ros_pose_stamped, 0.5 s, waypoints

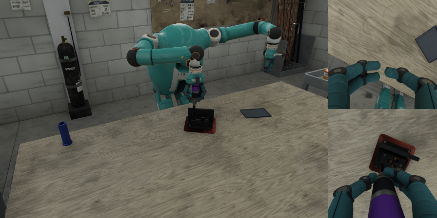R 527 -177 168, -6 3 -100, 21 98 1, 17, tips 0 -19 145, 12 10 145, -12 21 145. L 435 406 184, 0 0 -100, 49 -87 0, 7, tips 0 13 130, 12 -11 131, -12 -12 131. Base. Camera 1411 -722 664, -81 35 -47, 41 91 -3
right_pose: {position: {x: 0.5275, y: -0.1772, z: 0.1684}, orientation: {x: -0.104, y: -0.994, z: -0.011, w: 0.033}}
right_gripper: {position: 0.0175}
right_thumb: {thumb_x: 0.0000, thumb_y: -0.0189, thumb_z: 0.1448}
right_index: {index_x: 0.0115, index_y: 0.0105, index_z: 0.1449}
right_middle: {middle_x: -0.0115, middle_y: 0.0209, middle_z: 0.1453}
left_pose: {position: {x: 0.4348, y: 0.4056, z: 0.1837}, orientation: {x: 0.967, y: 0.256, z: -0.002, w: 0.001}}
left_gripper: {position: 0.0069}
left_thumb: {thumb_x: 0.0000, thumb_y: 0.0126, thumb_z: 0.1295}
left_index: {index_x: 0.0115, index_y: -0.0114, index_z: 0.1310}
left_middle: {middle_x: -0.0115, middle_y: -0.0115, middle_z: 0.1309}
base: {forward: 0.0000, left: 0.0000, turn_left: 0.000}

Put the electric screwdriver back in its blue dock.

right_pose: {position: {x: 0.5300, y: -0.1758, z: 0.1605}, orientation: {x: -0.104, y: -0.994, z: -0.012, w: 0.031}}
right_gripper: {position: 0.0027}
right_thumb: {thumb_x: 0.0000, thumb_y: 0.0079, thumb_z: 0.1316}
right_index: {index_x: 0.0115, index_y: 0.0037, index_z: 0.1420}
right_middle: {middle_x: -0.0115, middle_y: -0.0092, middle_z: 0.1293}
left_pose: {position: {x: 0.4357, y: 0.4054, z: 0.1833}, orientation: {x: 0.967, y: 0.256, z: -0.002, w: 0.001}}
left_gripper: {position: 0.0072}
left_thumb: {thumb_x: 0.0000, thumb_y: 0.0122, thumb_z: 0.1297}
left_index: {index_x: 0.0115, index_y: -0.0115, index_z: 0.1310}
left_middle: {middle_x: -0.0115, middle_y: -0.0116, middle_z: 0.1310}
